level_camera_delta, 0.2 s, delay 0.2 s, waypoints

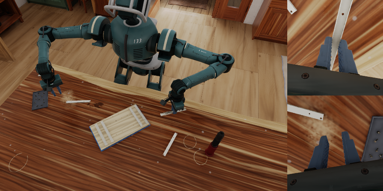R -536 981 770, 0 100 0, -86 0 -51, 24. L 167 980 638, 1 100 -1, -26 1 96, 13. Base. Camera 1072, -1 80 61, 100 1 0

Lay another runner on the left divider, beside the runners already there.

R500500500499501499500 L501500500501501501494 B502484500
